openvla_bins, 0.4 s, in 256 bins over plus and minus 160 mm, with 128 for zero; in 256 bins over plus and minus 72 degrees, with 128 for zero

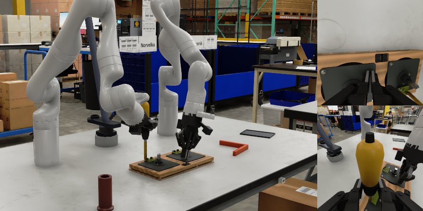R -50 75 1562, 23 31 92, 97 5 -25, 30. L 100 176 1623, -19 98 -1, -68 -14 -72, 4. Camera 1275, 1 -98 -18

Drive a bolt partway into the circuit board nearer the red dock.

128 130 128 128 128 128 0 128 128 128 128 128 128 22
